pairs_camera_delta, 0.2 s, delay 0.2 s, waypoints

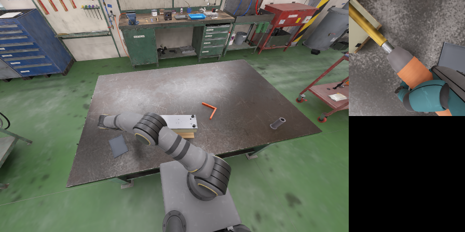R -308 44 774, 5 -43 90, -1 90 43, 0, tips 30 55 86, 17 30 60, 4 29 59. Base. Camera 1543, 0 -59 -81

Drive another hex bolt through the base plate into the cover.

position x=-2 y=-5 z=-7 rotation rx=-0.1 ry=-0.2 rz=+0.1 thumb thumb_x=-1 thumb_y=+4 thumb_z=-3 index index_x=+1 index_y=+9 index_z=-13 middle middle_x=+0 middle_y=+10 middle_z=-12 | base forward=+0 left=+0 turn_left=+0.0
